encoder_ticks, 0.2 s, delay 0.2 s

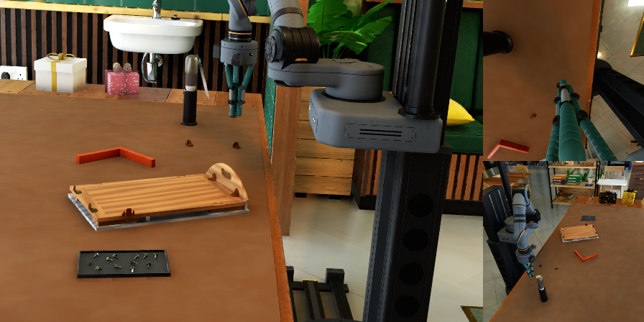R joints -11 80 31 111 -12 44 -30, 340 -301 67, 0 -1 -100, -77 -64 1, 4. Torso joints 676. Base. Camera 328 1785 528, -1 -96 -28, -100 -1 6
1927,2954,2396,3306,1916,2553,1707,4,676,0,0,2048

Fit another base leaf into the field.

1809,2960,2293,3438,1924,2525,1651,1,676,0,0,2048
